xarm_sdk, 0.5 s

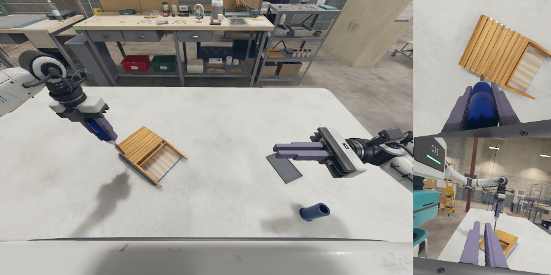R 340 -192 304, 0 100 0, 100 0 0, 10. L 471 377 200, 0 0 -100, 0 -100 0, 37. Base. Head 0 52. Camera 145 0 611, 62 0 -79, 0 -100 0
right.set_servo_cartesian([339.5, -192.4, 304.1, -131.0, -89.8, 41.0])
right.set_gripper_position(65)
left.set_servo_cartesian([470.7, 377.0, 200.0, 179.7, 0.0, -0.2])
left.set_gripper_position(243)
base.move(0.0, 0.0, 0.0)
head.move(0.1, 52.0)

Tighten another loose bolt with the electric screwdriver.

right.set_servo_cartesian([339.3, -192.4, 304.3, -133.4, -89.7, 43.3])
right.set_gripper_position(66)
left.set_servo_cartesian([470.7, 377.1, 200.0, 179.7, 0.0, -0.2])
left.set_gripper_position(0)
base.move(-0.1, 0.0, 0.0)
head.move(0.2, 52.1)
